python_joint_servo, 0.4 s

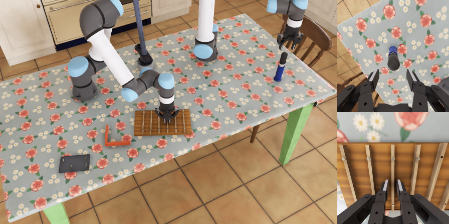R joints 24 23 112 135 91 -132, 499 -76 796, 1 0 -100, -40 -92 0, 19. L joints -49 -1 106 105 90 -73, 469 694 1005, 0 1 -100, -40 -92 -1, 61. Camera 1603 -565 2151, -62 28 -73, 42 91 -1
right.servo_j([0.427, 0.400, 1.961, 2.363, 1.580, -2.303])
right.gripper.move(0.019)
left.servo_j([-0.863, -0.015, 1.852, 1.840, 1.576, -1.272])
left.gripper.move(0.061)

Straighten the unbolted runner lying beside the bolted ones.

right.servo_j([0.426, 0.391, 1.957, 2.349, 1.579, -2.303])
right.gripper.move(0.015)
